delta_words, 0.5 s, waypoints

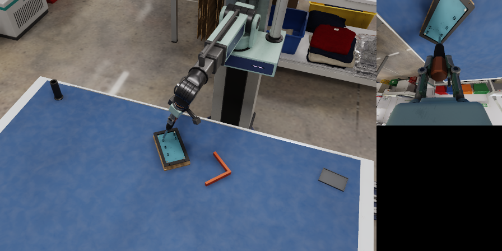R -47 1163 1070, -25 94 25, -60 5 -80, 27. Base. Camera 1390, 1 75 66, 100 -1 0

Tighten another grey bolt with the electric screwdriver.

R right 48 up 11 near 58 tipnear 14 tipright 15 close 27 B500500500
